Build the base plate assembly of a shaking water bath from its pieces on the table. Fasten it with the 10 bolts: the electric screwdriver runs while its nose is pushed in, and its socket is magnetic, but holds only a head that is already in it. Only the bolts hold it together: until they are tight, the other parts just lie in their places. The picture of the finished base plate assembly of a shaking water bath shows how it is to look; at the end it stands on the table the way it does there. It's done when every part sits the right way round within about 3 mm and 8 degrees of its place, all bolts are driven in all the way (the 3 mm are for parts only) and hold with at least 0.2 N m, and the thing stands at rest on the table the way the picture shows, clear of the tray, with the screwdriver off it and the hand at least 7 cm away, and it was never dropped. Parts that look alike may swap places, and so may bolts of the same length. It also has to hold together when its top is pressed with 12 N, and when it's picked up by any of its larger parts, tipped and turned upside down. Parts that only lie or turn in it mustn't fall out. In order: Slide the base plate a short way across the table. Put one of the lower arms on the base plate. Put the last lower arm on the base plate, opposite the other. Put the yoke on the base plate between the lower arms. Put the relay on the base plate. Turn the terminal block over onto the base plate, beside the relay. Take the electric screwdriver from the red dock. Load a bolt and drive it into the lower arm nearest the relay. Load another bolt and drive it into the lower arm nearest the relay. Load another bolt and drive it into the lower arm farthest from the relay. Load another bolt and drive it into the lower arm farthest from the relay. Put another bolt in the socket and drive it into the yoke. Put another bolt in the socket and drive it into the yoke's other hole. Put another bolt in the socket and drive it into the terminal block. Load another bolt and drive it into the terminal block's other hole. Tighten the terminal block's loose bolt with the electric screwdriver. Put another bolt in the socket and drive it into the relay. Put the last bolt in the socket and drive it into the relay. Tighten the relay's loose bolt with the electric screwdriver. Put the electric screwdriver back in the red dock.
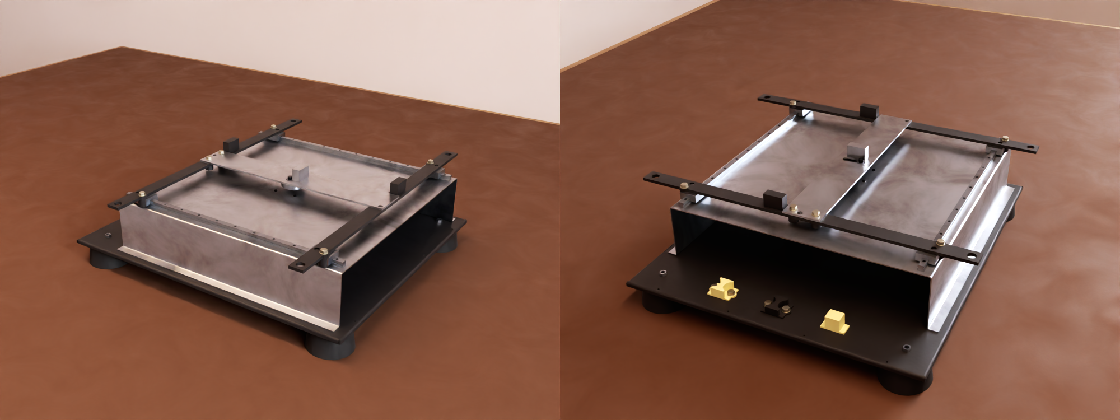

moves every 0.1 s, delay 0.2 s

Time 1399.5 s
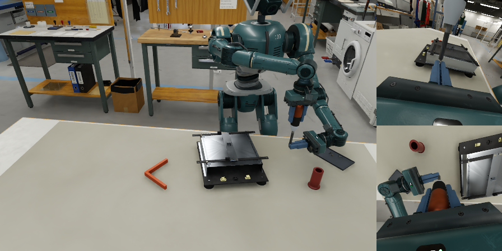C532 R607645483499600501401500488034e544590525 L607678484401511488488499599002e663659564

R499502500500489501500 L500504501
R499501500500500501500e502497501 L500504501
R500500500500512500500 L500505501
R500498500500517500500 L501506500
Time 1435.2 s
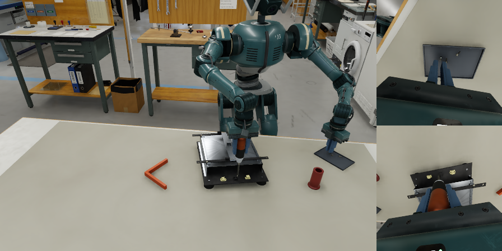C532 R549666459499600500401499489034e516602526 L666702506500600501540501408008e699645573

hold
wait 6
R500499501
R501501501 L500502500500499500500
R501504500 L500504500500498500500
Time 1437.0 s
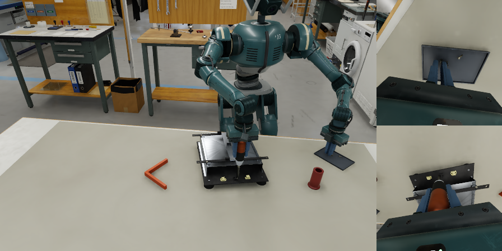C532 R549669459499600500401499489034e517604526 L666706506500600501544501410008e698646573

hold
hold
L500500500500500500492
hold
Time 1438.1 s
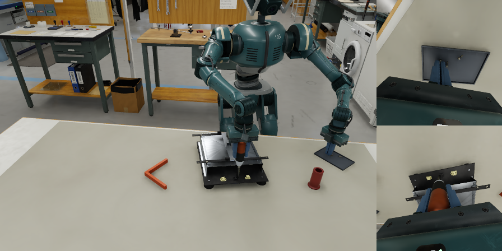C532 R549670459499600500401499489034e517604526 L666707506500600501544501410002e698646574

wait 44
L498496499500498501500
R501499500 L496492498500494503500
L489487495500487506500e500497497
R501500501 L483484493500480510500
L477483490502472514500
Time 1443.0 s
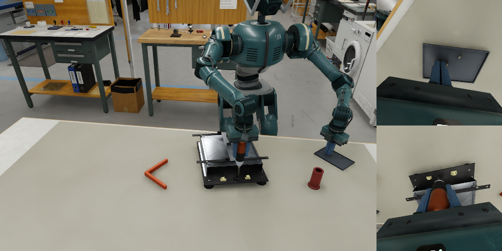C532 R549670459499600500401499489034e517604526 L664704506497600501550503413002e698646573

R500500501 L474486490504466517500
L473488488506464519500
R500501500 L473490487508464519500
R500502500 L473492488511464519500
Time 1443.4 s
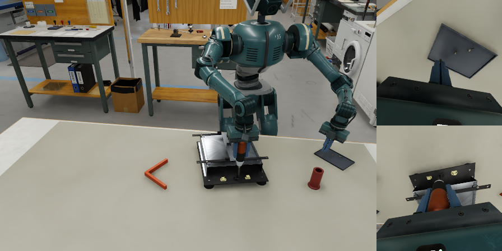C532 R549670459499600500401499489034e517604526 L655698502476597499579519441002e695648572

R500503501 L474493490513465519500
R500505501 L476494491515467520500
R500506500 L477494490517468520500
R500506500500500500500 L477494489520469520500
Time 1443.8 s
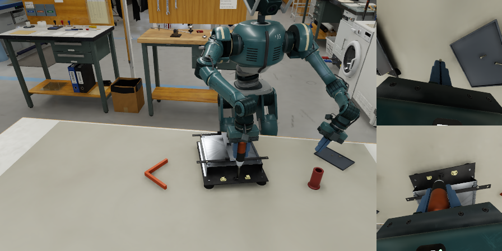C532 R549671459499600500401499489034e517604526 L644695497452587496587548491002e689653572

L477494489521470520500
R499506500 L477494488523472521500
L477494489525474521500
L477493489527476521500
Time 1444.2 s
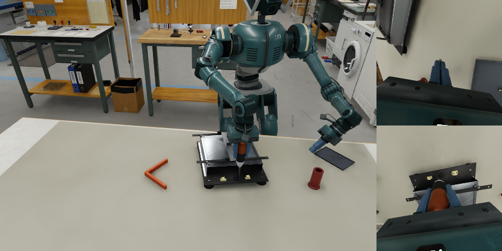C532 R550671459499600500401499489034e517605526 L634692493430572493563565542002e682657570

L477491490528478521500
L475490489529480521500
L473490489530482521500
R499504501 L471490489531485521500
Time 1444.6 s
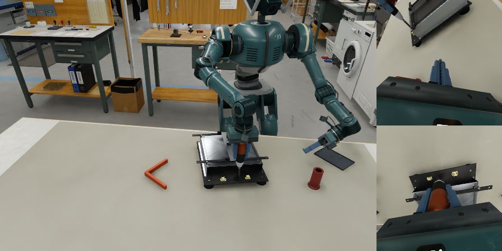C532 R550672459500600499401499489034e516605526 L624688489414550491523553581002e673658568

L472490489530487520500
L474490490525490516500
L478492492519493512500
R499502501 L484494495512497508500
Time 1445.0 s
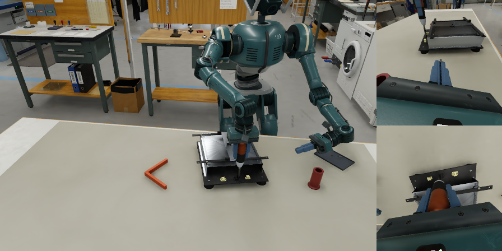C532 R550672459499600499401499489034e517605526 L614685485405530490496520598002e666658564

R499500501 L491497498506499504500
R499499501 L496499499
hold
hold
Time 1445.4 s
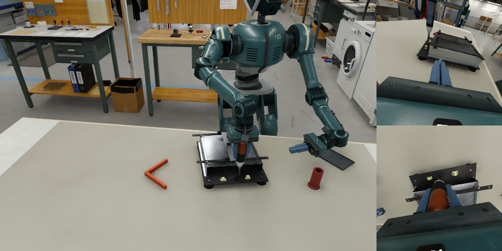C532 R550671459499600499401499489034e516605527 L607682483403520489488499599002e661657562

hold
hold
hold
hold
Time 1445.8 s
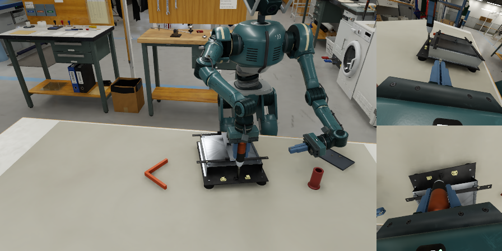C532 R549671460499600499401499489034e516604527 L607682482403520489489500599002e661657562

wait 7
R500499500
R500498500
R501494500
R501488500
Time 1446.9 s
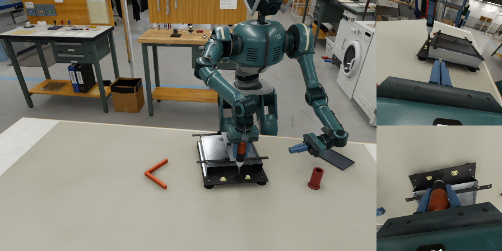C532 R549671460499600500401499489034e516604527 L607682482403520489488500599002e661657562

R501479500
R502471501
R506464502
R512459503
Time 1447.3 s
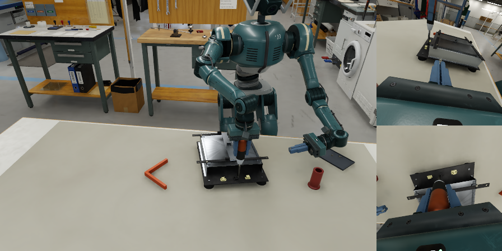C532 R550666460499600500401499489034e516601527 L607682482403520489489500599002e661657562

R521460507e507477500
R532466512 Le503501501
R539476518
R545483522
